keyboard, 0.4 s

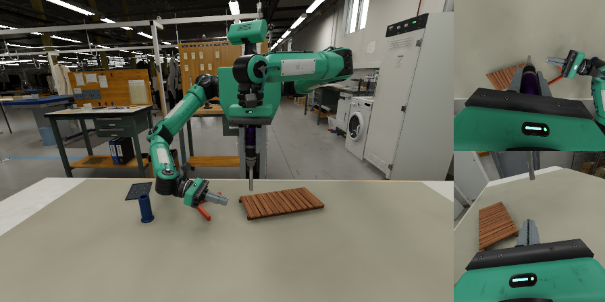R -24 400 633, 94 26 -21, -22 -1 -98, 2. L 60 203 591, 0 100 0, -96 0 27, 29. Base. Camera 515, -1 33 94, 100 4 0

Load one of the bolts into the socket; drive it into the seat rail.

R> d61 r9 s28 k1 e2 l5 L> x29
